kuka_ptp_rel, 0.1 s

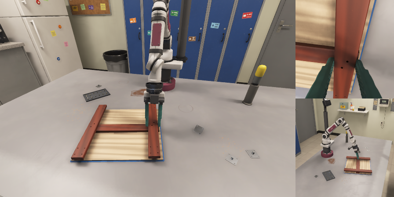R joints -5 39 114 3 11 -21, 438 44 37, 30 4 -95, -29 96 -5, 40. Camera 867 158 434, -81 -26 -52, -29 96 -2

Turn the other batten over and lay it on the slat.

PTP_REL {A1 0.02, A2 0.20, A3 -0.01, A4 0.17, A5 -0.22, A6 -0.08}
GRIP(30.4)
